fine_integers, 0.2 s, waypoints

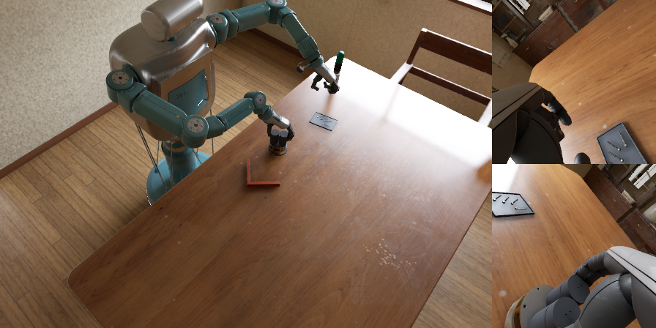R 492 174 854, 0 2 -100, 89 46 1, 61, tips 15 7 125, 24 84 126, 7 83 125. L 520 442 933, 0 0 -100, -94 -34 0, 26, tips 16 -18 107, 16 -75 107, 6 -44 74. Base. Camera 1081 -728 2031, -40 47 -79, 75 66 1
49176,17358,85406,-16319,-26712,-335,6142,1500,697,12495,2352,8352,12554,661,8324,12529,52031,44195,93303,-25731,17966,39,2642,1612,-1810,10668,1626,-7545,10745,634,-4357,7398,0,0,0

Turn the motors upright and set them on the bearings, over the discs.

49035,17368,85496,-16321,-26703,-313,6389,1549,541,12494,2351,8554,12554,660,8521,12522,52031,44193,93275,-25727,17943,54,2650,1621,-1825,10673,1625,-7534,10743,630,-4366,7330,-1,2,1
